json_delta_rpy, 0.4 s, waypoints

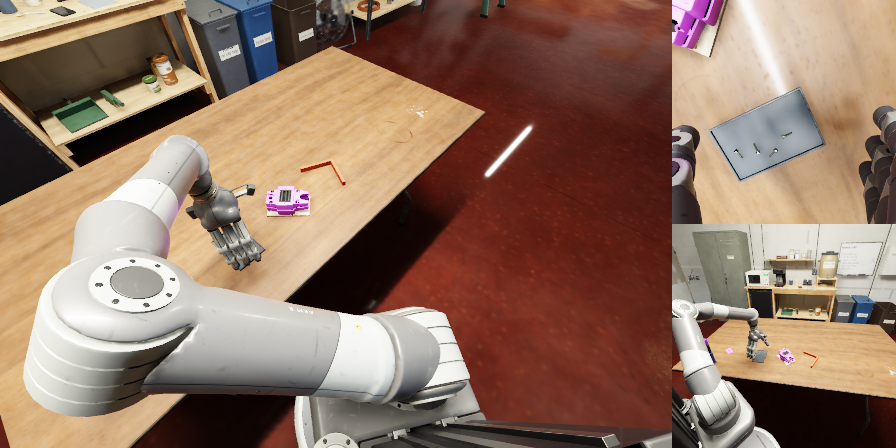R 474 330 96, 2 -13 -99, -99 -17 1, 152, tips 0 -93 176, 30 91 178, 0 91 178, -30 91 178. Base. Camera 10 143 748, 56 -11 -82, -19 -98 0

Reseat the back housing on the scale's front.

{"arm": {"position": {"x": 4.2, "y": -4.6, "z": 11.8}, "thumb": {"thumb_x": 0.0, "thumb_y": -0.1, "thumb_z": 0.0}, "index": {"index_x": 0.0, "index_y": 0.1, "index_z": 0.0}, "middle": {"middle_x": 0.0, "middle_y": -0.1, "middle_z": 0.1}, "ring": {"ring_x": 0.0, "ring_y": -0.4, "ring_z": 0.2}}}
